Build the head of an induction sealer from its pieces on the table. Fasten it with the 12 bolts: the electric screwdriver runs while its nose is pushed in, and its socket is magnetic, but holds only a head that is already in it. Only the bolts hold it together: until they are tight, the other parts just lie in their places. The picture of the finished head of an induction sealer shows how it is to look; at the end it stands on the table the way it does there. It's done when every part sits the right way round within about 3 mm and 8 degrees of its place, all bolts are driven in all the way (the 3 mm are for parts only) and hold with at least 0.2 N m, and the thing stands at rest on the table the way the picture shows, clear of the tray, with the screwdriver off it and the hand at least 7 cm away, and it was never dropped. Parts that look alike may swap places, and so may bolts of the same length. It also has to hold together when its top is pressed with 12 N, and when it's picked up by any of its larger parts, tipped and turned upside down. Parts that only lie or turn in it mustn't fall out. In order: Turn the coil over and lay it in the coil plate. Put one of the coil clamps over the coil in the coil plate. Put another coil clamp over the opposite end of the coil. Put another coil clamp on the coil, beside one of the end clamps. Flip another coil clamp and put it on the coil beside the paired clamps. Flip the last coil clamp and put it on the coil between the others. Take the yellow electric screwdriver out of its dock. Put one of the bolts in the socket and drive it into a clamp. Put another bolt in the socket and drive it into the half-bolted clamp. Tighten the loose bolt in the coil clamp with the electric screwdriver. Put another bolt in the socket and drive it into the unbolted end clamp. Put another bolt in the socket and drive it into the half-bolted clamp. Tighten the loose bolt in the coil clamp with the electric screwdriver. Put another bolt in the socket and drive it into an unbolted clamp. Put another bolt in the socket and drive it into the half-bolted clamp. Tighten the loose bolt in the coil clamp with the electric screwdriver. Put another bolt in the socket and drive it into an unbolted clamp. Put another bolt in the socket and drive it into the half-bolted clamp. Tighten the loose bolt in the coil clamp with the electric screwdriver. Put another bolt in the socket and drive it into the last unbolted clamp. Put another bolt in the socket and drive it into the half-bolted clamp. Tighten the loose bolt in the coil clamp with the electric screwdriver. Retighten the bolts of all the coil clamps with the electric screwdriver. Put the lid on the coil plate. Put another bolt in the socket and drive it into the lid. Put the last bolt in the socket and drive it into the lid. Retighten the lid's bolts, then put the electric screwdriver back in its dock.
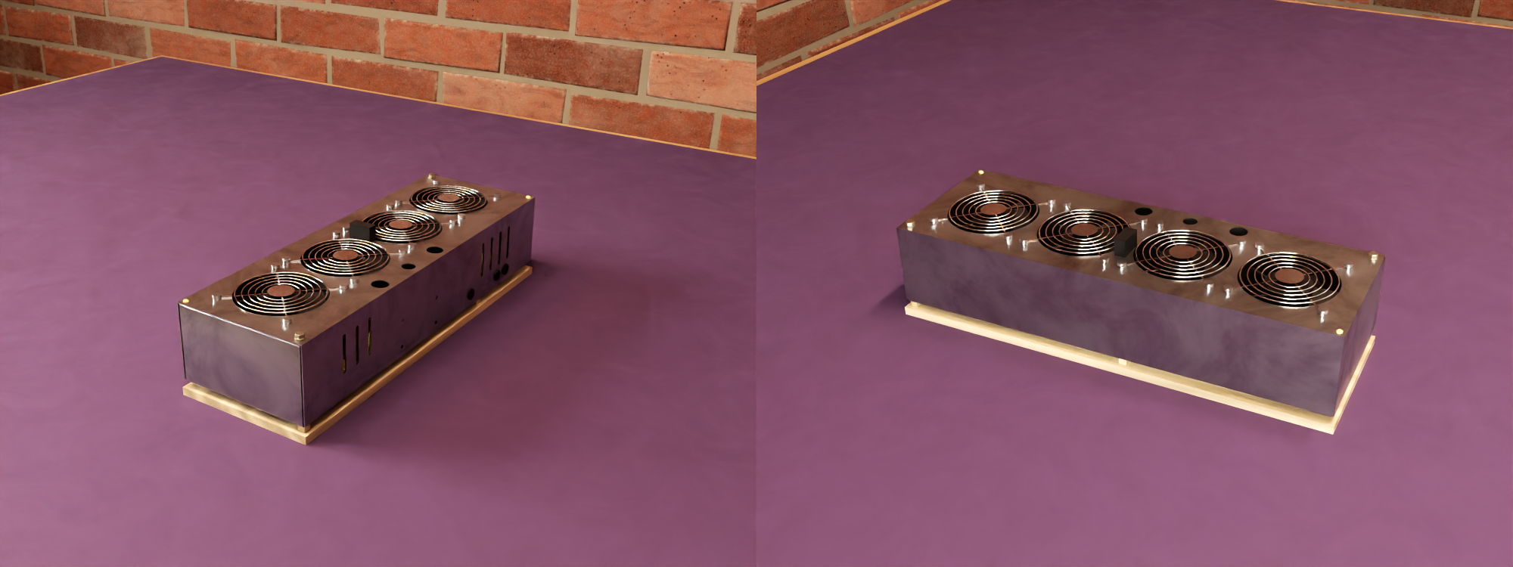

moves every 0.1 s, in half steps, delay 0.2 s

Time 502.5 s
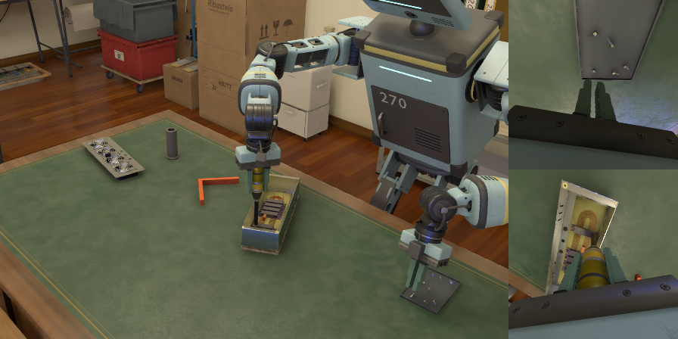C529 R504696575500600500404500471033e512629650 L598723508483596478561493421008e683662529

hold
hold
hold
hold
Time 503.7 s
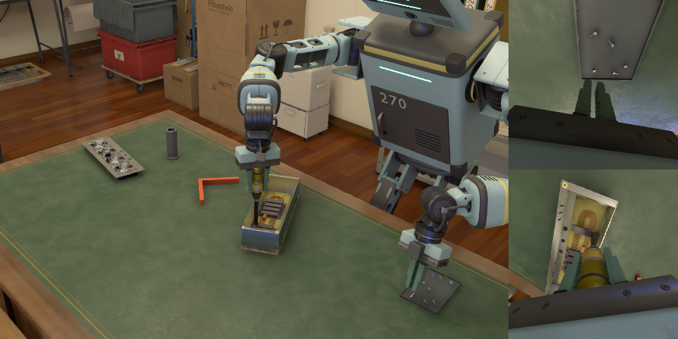C529 R504696575500600500404500471033e512629651 L598723508483596478561493421008e683662529

hold
hold
hold
R500520504
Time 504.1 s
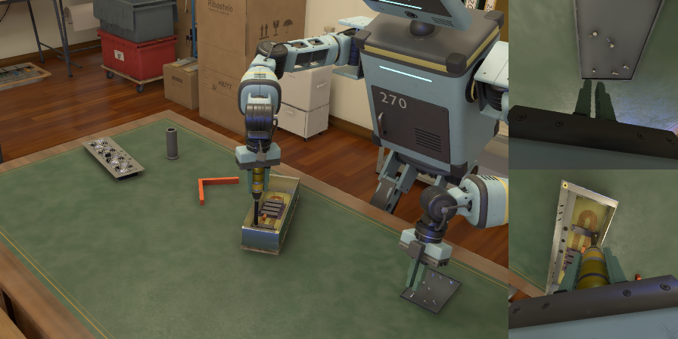C529 R504696575500600500404500471033e512629650 L598723508483596478561493421008e683662529

R500514504
R500510502
hold
hold
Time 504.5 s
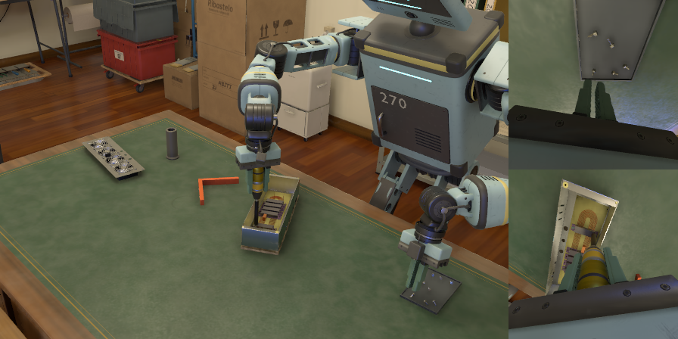C529 R504696575500600500404500471033e512629651 L598723508483596478561493421008e683662529

hold
hold
hold
hold
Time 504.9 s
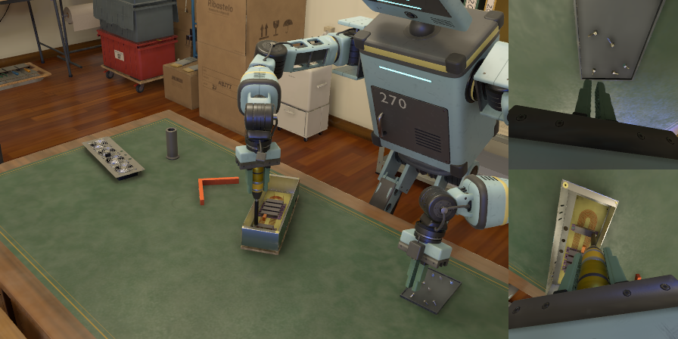C529 R504696575500600500404500471033e512628651 L598723508483596478561493421008e683662529

hold
hold
hold
hold
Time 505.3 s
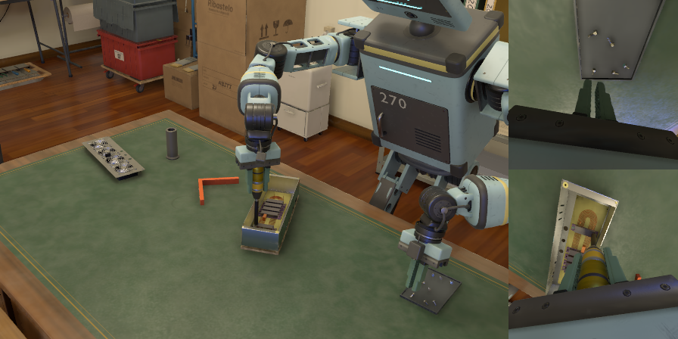C529 R504696575500600500404500471033e512628651 L598723508483596478561493421008e683662529

hold
hold
R500506500
R500498500
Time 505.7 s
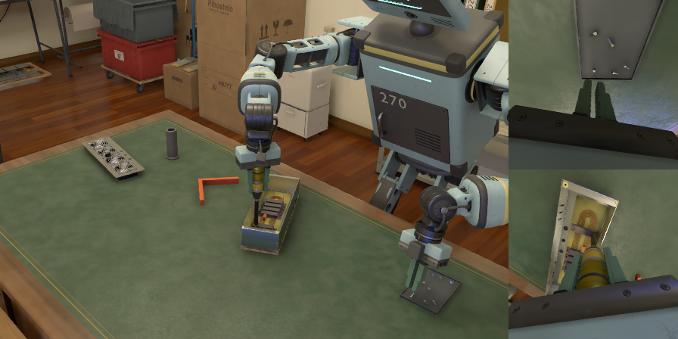C529 R504696575500600500404500471033e512628651 L598723508483596478561493421008e683662529

R498490496
R496486500
R498492500
R500506502
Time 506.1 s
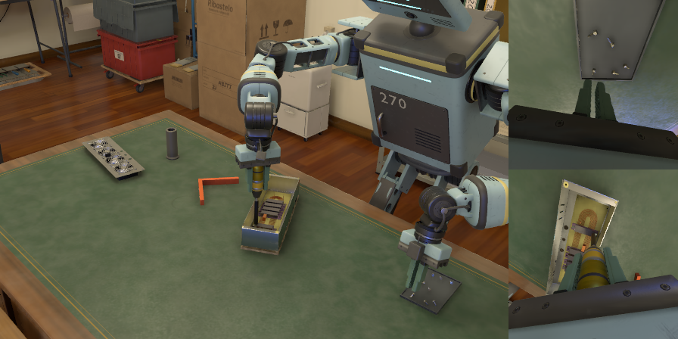C529 R504695575500600501404500471033e512628651 L598723508483596478561493421008e683662529

R500514502
R498512500
R502510500
R506508502
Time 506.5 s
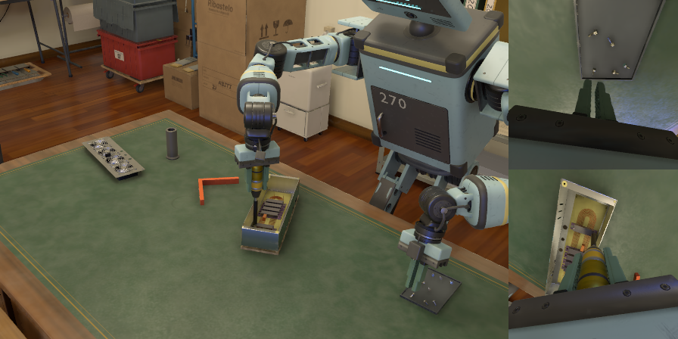C529 R503695576500600500404500471033e512628651 L598723508483596478561493421008e683662529

R508508503
R506508498
R502508494
R498508494
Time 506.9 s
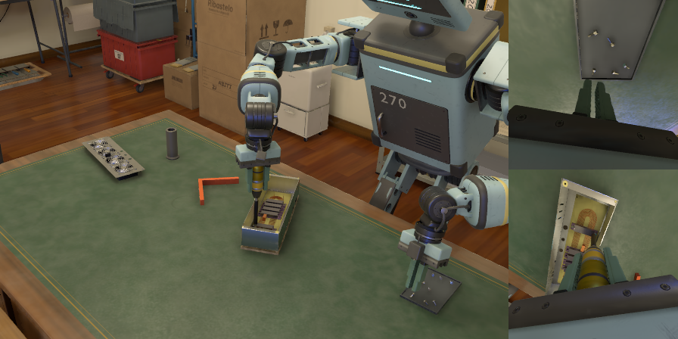C529 R504695576500600500404500471033e511628651 L598723508483596478561493421008e683662529

R496510498
R498516504
R500518506
R500518504
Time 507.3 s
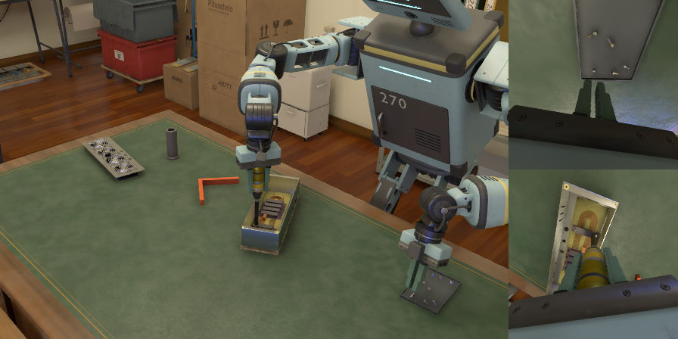C529 R504696575501600500404500470033e512629650 L598723508483596478561493421008e683662529

R498520504
hold
hold
hold
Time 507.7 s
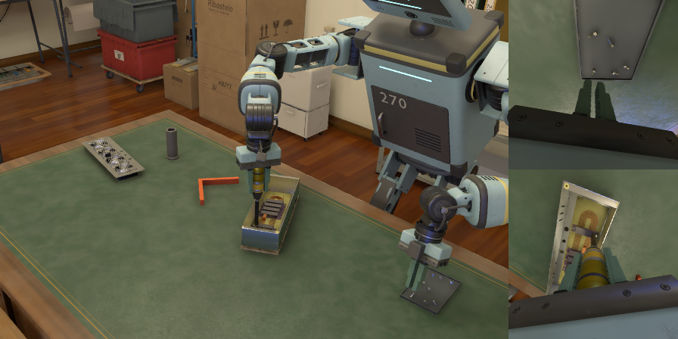C529 R504696575501600499404500471032e512629651 L598723508483596478561493421008e683662529

hold
hold
hold
R498522502
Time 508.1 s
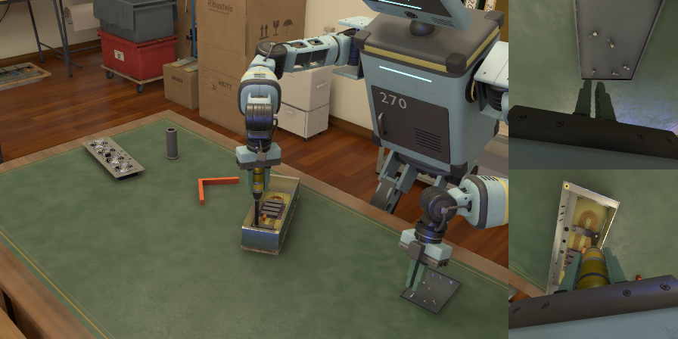C529 R504696575501600499404501471033e512629651 L598723508483596478561493421008e683662529

hold
hold
hold
hold
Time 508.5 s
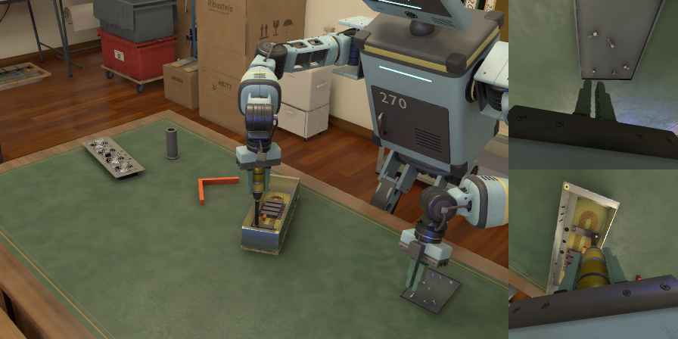C529 R504696575501600499404501471033e512629650 L598723508483596478561493421008e683662529

hold
R496524504
hold
hold
